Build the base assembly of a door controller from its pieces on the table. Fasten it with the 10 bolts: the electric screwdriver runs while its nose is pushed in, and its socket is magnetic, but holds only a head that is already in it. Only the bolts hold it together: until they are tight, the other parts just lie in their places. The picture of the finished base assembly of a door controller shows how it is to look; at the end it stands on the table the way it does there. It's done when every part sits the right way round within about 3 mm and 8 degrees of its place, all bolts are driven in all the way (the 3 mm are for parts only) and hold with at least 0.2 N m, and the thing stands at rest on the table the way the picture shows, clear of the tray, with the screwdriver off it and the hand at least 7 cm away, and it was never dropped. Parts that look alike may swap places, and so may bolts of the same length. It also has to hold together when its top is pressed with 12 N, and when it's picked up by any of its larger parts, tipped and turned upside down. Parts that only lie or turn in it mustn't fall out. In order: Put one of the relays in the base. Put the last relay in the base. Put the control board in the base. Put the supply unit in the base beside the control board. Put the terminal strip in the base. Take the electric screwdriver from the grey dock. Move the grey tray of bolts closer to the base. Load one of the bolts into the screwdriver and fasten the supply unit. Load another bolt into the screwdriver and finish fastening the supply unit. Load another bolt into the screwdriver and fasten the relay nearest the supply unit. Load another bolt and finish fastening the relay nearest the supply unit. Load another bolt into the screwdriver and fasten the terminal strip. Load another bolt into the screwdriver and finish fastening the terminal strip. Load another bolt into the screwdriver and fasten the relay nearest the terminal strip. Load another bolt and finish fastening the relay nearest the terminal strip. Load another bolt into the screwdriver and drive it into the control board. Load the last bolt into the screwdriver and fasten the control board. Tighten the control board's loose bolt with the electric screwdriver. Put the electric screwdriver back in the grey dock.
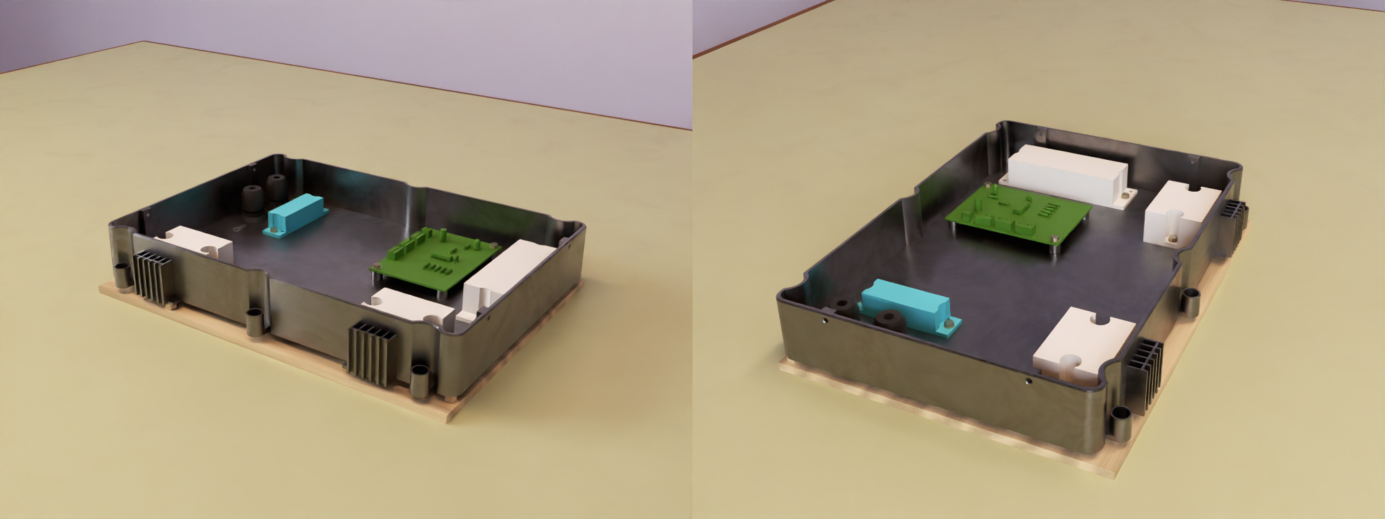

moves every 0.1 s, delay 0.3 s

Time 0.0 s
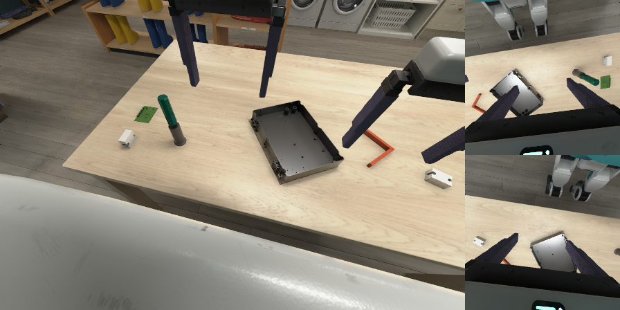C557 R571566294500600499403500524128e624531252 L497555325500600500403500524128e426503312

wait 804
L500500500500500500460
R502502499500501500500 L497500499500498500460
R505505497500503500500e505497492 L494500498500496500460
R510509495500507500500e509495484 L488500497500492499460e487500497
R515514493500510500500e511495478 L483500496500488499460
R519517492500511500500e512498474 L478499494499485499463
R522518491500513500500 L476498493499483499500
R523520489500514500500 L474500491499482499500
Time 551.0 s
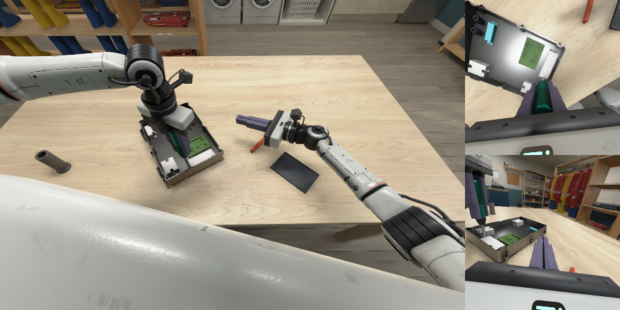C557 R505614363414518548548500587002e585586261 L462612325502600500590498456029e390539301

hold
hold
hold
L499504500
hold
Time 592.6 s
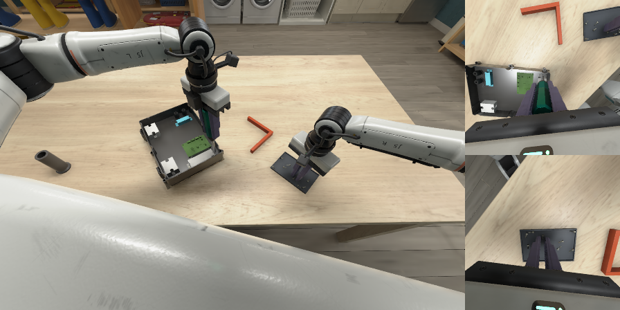C557 R556640316499600499440501580011e608549268 L484608338501600500572499431029e412538314

L498501500
R500500500500500500497 L497502499
L498502498
L500502498
L501502499
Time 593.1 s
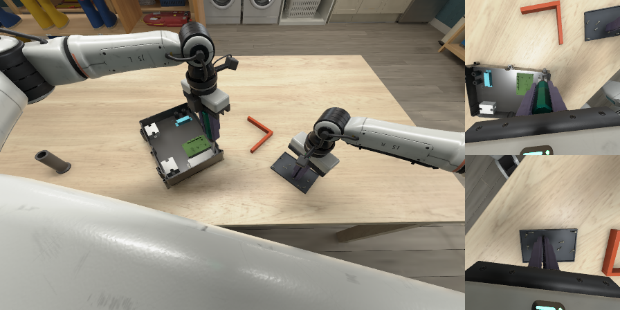C557 R556641316499600499440500580001e608549268 L484609338502600500572499431029e412539313

L500502501
L499500501
L499499499
L500499499
L502499500
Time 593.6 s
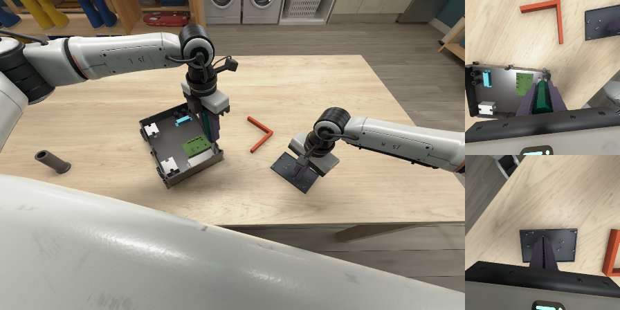C557 R556641316500600499440501580002e608549268 L484610338502600499572498431029e412539313

hold
L500500500
hold
L499500500
hold
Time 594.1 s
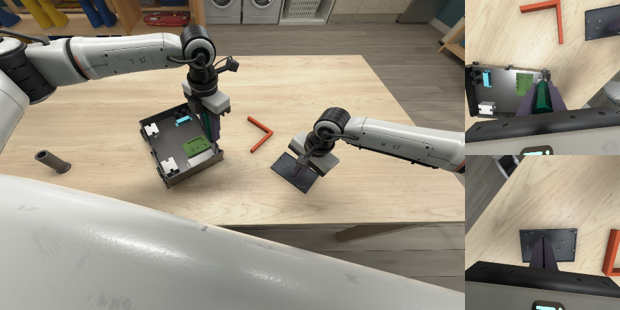C557 R556641316500600499440501580002e608549268 L484610338501600500572499431029e412540314

hold
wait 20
R500497500 L500500500
R499493500 L500502500
R497489502501501502500 L500503500
R494487505502503504500 L499505500
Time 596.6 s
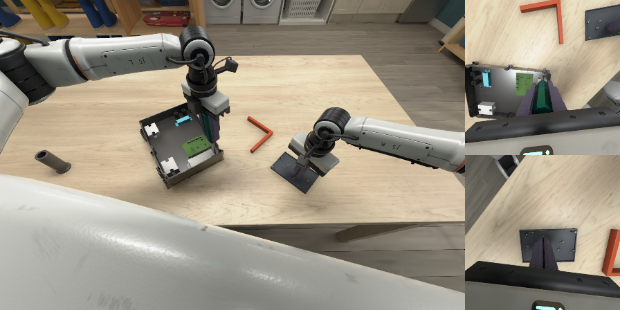C557 R556640316500600499440501580002e608549268 L484610338502600500572499431029e412540313

R491487509502506506500 L499507501
R487489511503508509500 L499506501
R484492514504510511500 L499505501
R483494516505511513500
R482495517505511513500
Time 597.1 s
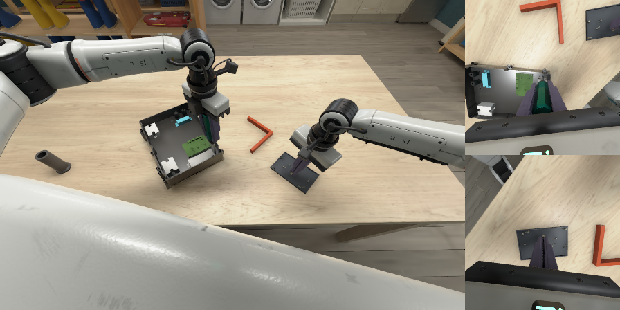C557 R552634320490599503447492584002e610547267 L484612338502600499572498431029e412540314

R481495517504511513500 L499505500
R481495516504511514500
R481495516504511514500e503506495
R481495516503510515500
R482494516502510515500 L499505501
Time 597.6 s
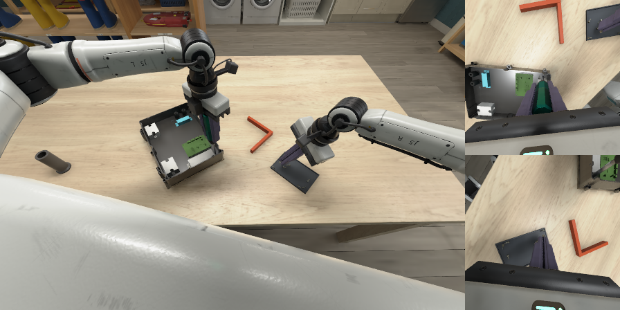C557 R542630329469594515470475592002e612551264 L484612338502600499572498431029e412540314

R482494516501510515500
R481494517501510515500
R481494517501509515500 L499505500
R482494516501509515500
R482493516501508515500
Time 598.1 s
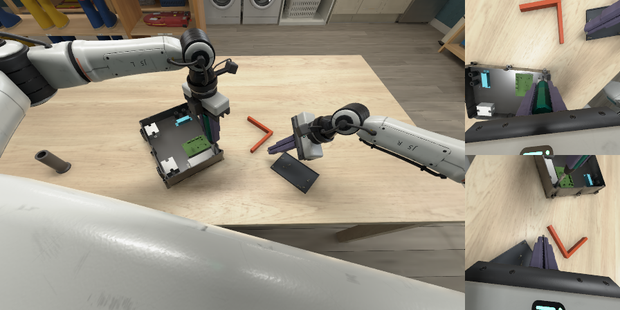C557 R531627338448581526497467594002e611557262 L484612339502600499572498431029e412540314

R482492516500508516500
R483492516499508516500
R483493515499507516500 L499505500
R482493515499507516500
R483493516499507516500
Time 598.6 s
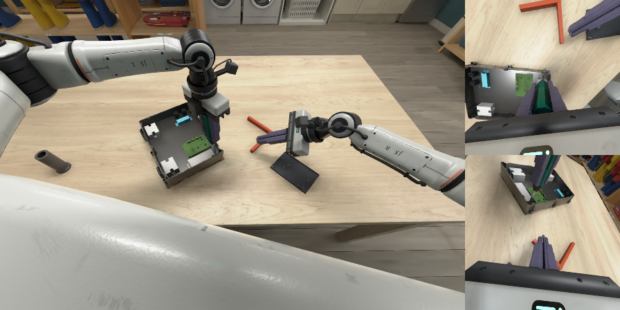C557 R522623347431563536521470593002e608565261 L484612338502600499572498431029e412540314

R483492516498506517500
R483493516498505517500 L499505500
R483493515498505517500
R484493515498505517500
R486494513498504515500
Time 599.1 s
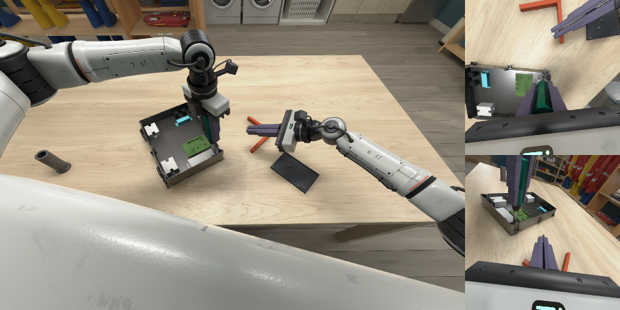C557 R512618355419541543539483590002e599577260 L484612338502600500572499431029e412541314

R489495512498503513500
R492496509498503510500 L499505500
R494497506499502506500
hold
hold
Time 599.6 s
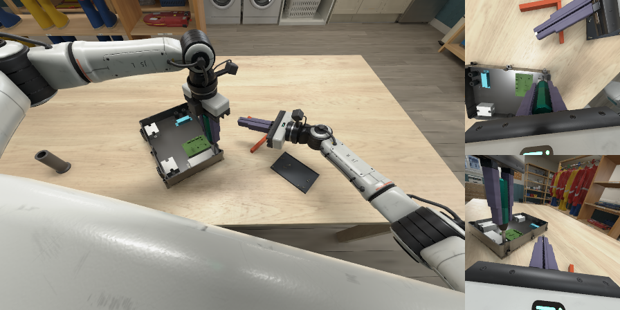C557 R506615362414520547548498588002e586585260 L484612338502600500572498431029e412541314

L499505500
hold
hold
hold
hold
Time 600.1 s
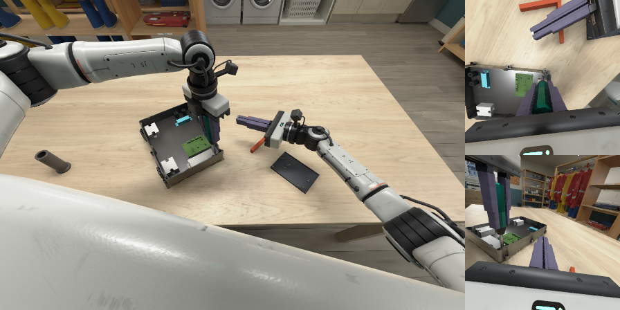C557 R505614362414518548548499587002e585586261 L484612338502600500572499431029e412541314

L499505501
hold
hold
L498505500
hold
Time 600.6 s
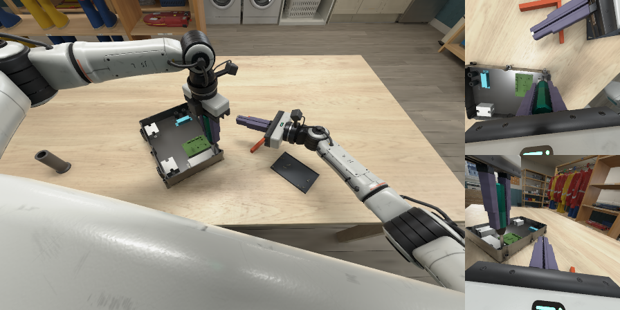C557 R505614362414518548548499587002e585586261 L484612339502600499573498431029e412541314

hold
hold
hold
hold
hold
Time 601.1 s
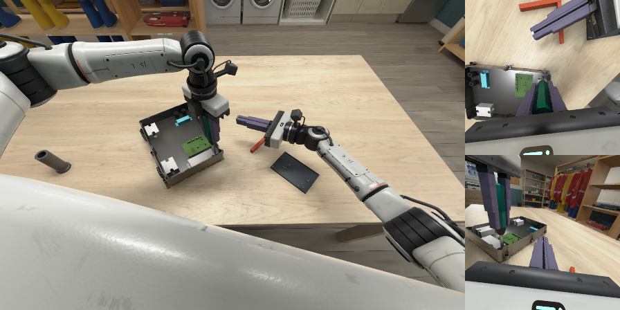C557 R505614362414518548548499587002e585586261 L484612338502600499572498431029e412541314

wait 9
L499504501
L499502501
L499496501
L499490501
L498481500
L497468499
L497469497
L499477497
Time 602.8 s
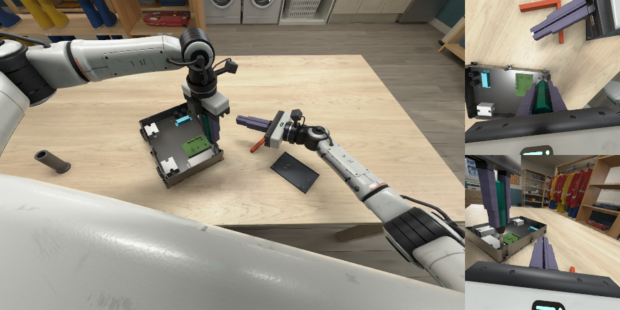C557 R505615362414519548548499587002e585586260 L484609338502600500572498431029e412539313

L500488498
L500495499
hold
hold
hold
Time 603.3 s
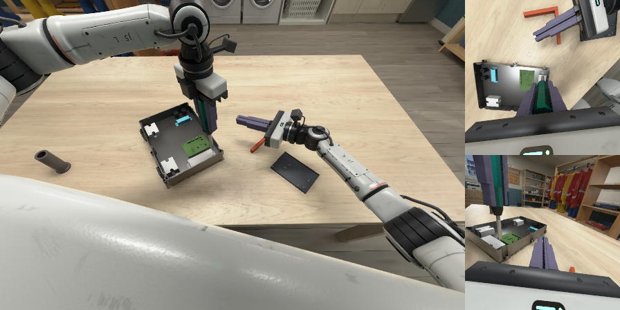C557 R505614362414519548548499587002e585586260 L483598337501600500572499431029e411535313

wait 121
L501498501
L504495503
L508492508
L514487515e517490506
Re501500500 L519482521
L524478526e531488509
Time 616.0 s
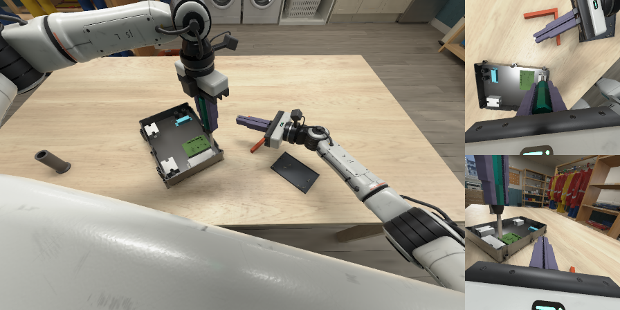C557 R505615362414519548548499587002e585586260 L485596339502600499572498431029e413534314

Re502503500 L526476529
L528474531
L526479528
L522483524
L515490517
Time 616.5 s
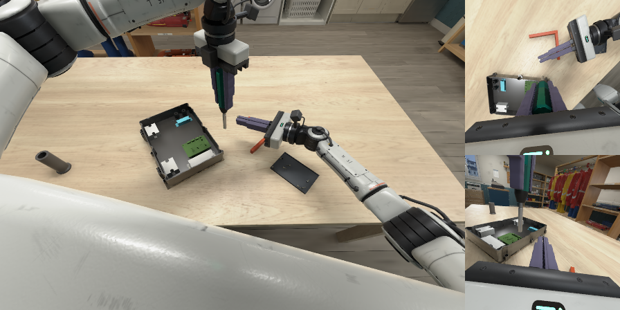C557 R505615362414519548548499587002e585586260 L498585353501600498572498431029e432528319

L508496510
L504499505
hold
L500500500
hold
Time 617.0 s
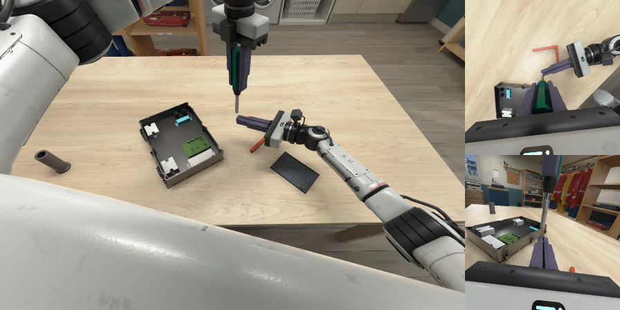C557 R505614362414519548548499587002e585586260 L505580361501600499572499431029e444525319

hold
hold
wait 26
L500501500500497500500
L500503501500493500500
L501506501500489500500
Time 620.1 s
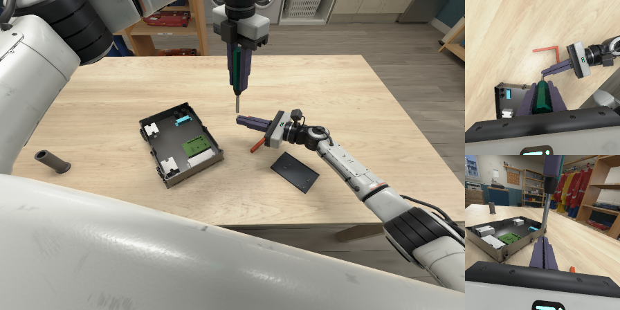C557 R505614362414519548548499587002e585586260 L505581361501600500572499431029e444525319

L501508501500487500500
L501508501500490500500
R500499500 L501506500500494500500
L500504500
L500502500500501500500
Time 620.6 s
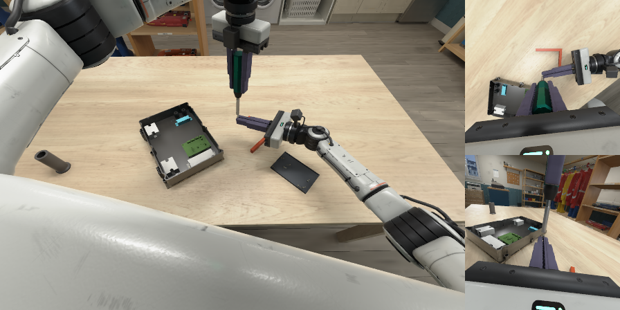C557 R505614362414519548548499587002e585586260 L506584362502600500584499445029e444527319

L499501500500504500500
L499500500500506500500
L499500500500506500500
R500499500 L499500499500506500500
R500499500500500501500 L500500499500507501500
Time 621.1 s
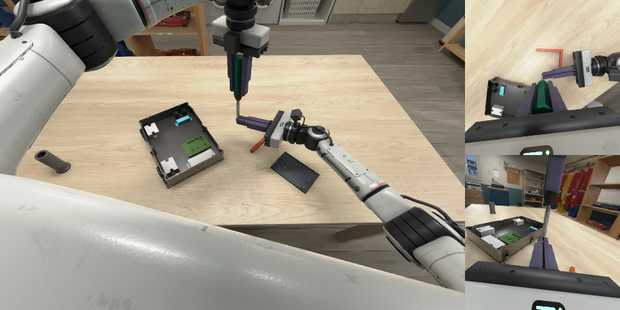C557 R505614362414519548548499588002e585586260 L506586362502600500582498442029e444527319

L500500499500507501500
L501499499500506500500
L500499500500506500500
L500499500500506500500
L500499499500506500500
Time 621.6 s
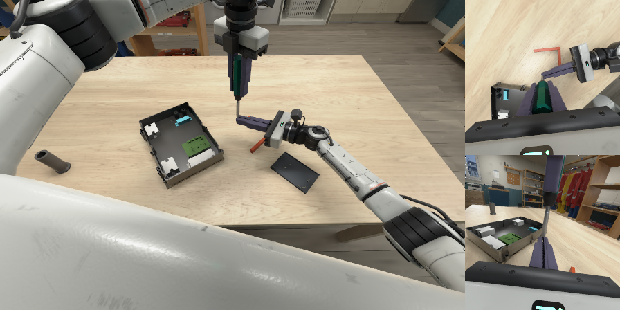C557 R505614362414518547548500588002e585586260 L506586362502600500574499433029e443528319

L499499499500507500500
L499499500499506500500
L500499500499501501500
L500500500500497501500
L500499499500497500500
